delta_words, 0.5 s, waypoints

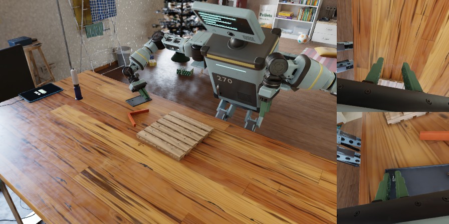R -137 800 1476, 60 57 -56, -68 0 -74, 12. L 402 551 898, 0 100 1, -63 1 -78, 41. Base. Camera 818, 0 53 85, 100 -1 0

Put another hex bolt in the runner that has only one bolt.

R down 1 cw 1 close 12 L away 1 tipaway 0 B500500500
